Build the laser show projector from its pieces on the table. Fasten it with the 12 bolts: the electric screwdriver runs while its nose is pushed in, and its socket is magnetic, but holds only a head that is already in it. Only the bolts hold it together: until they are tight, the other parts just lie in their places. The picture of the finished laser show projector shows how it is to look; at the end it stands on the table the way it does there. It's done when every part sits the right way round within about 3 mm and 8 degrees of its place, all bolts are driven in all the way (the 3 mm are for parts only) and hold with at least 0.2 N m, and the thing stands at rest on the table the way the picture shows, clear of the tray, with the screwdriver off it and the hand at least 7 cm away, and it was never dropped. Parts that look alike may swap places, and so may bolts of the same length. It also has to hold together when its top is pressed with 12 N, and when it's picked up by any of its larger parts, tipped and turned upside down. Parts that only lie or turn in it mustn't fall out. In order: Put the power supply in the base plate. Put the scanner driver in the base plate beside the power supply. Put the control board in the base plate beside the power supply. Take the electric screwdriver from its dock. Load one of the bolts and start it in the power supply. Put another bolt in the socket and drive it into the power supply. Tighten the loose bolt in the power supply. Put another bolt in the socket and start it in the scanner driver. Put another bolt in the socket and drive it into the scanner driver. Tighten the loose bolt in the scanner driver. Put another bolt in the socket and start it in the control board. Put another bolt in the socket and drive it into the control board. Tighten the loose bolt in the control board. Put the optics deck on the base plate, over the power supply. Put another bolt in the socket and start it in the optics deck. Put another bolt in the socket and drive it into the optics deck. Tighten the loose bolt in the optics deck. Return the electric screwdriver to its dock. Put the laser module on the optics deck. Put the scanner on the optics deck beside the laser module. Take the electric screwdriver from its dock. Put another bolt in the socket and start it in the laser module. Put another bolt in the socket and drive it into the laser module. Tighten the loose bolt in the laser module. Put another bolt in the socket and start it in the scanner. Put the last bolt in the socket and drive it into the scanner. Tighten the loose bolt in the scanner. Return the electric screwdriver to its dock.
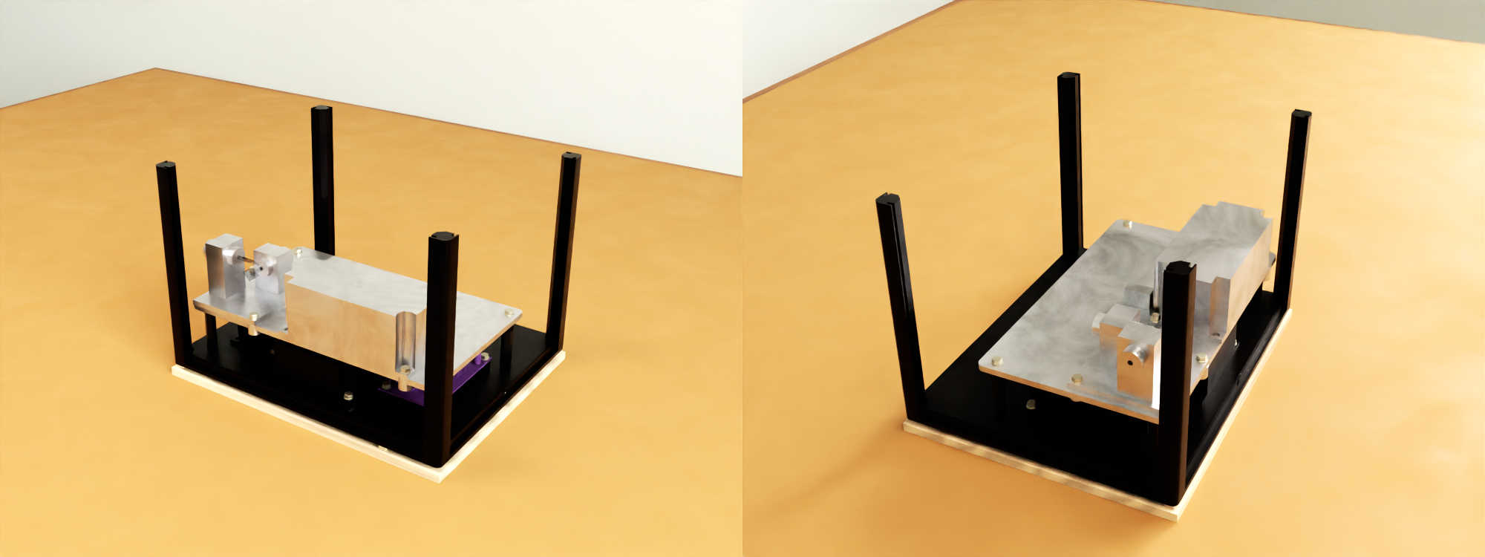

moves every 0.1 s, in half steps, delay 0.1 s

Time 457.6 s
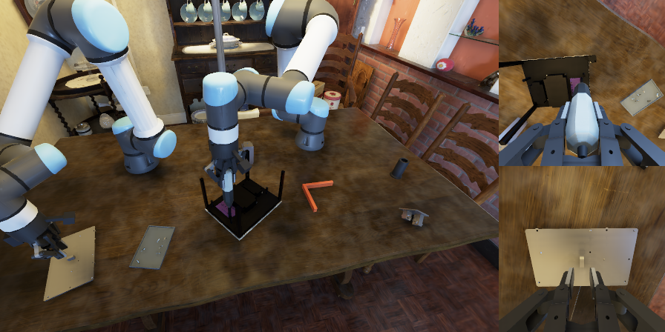C541 R360656332506600502545499410024 L483620369499600499426499433032

hold
L500510500
hold
hold
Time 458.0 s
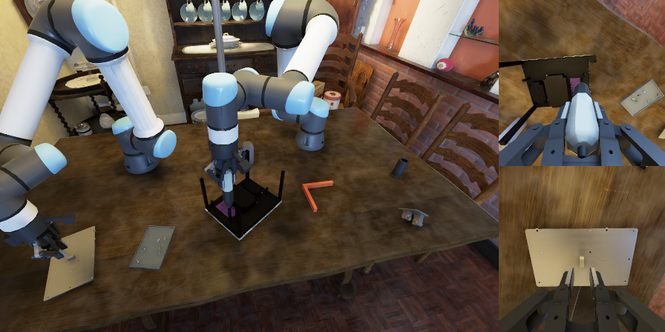C541 R360656332506600502545499410024 L483620369499600500426499433032

hold
hold
hold
hold
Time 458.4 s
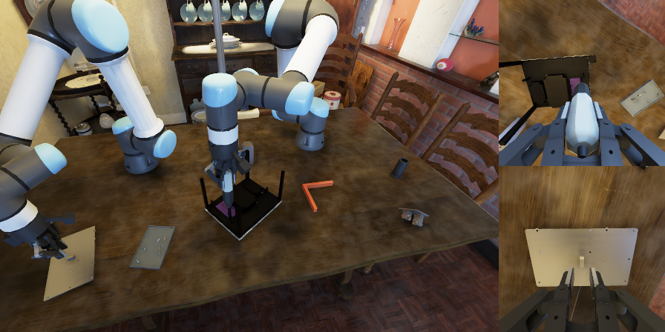C541 R360656332506600502545499410024 L483620369499600500426499433032

hold
hold
hold
hold
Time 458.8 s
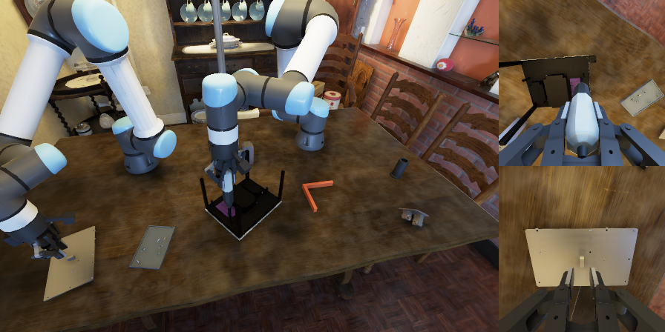C541 R360656332506600502545499410024 L483620369499600500426499433032

hold
hold
hold
L502506501500502500500
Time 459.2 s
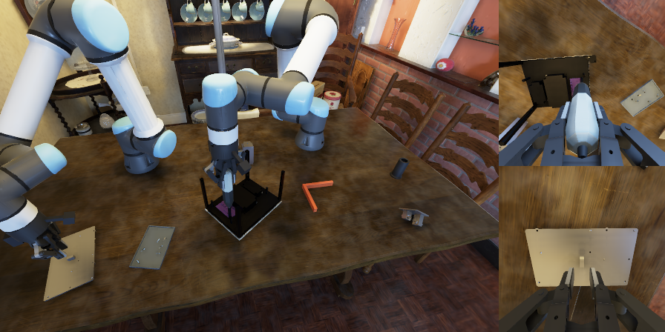C541 R360656332506600502545499410024 L483620369499600500427499432032

hold
hold
hold
hold
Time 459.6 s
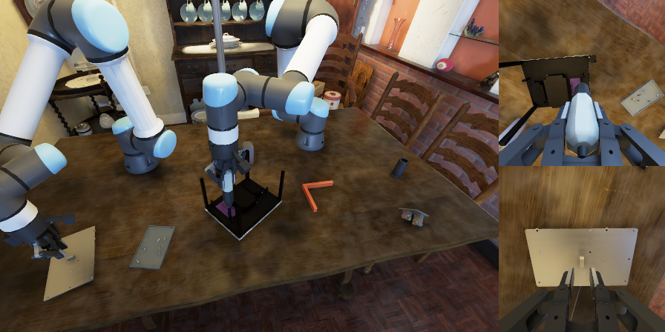C541 R360656332506600502545499410024 L483620369499600499426499433032

hold
hold
hold
hold
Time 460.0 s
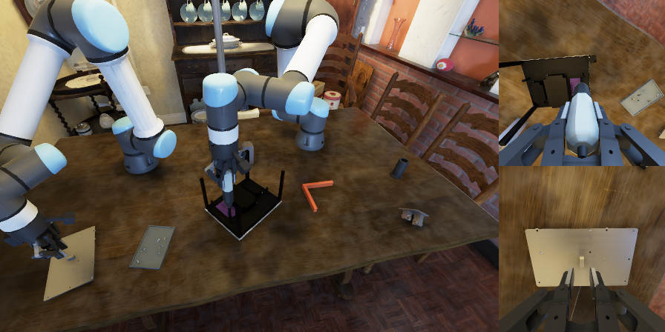C541 R360656332506600502545499410024 L483620369499600499426499433032

L500504500
L500502500
L502500501
L502498501
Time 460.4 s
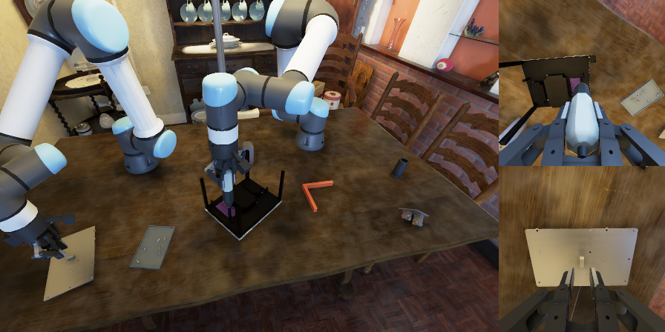C541 R360656332506600502545499410024 L483620369499600500426499433032

hold
hold
hold
hold
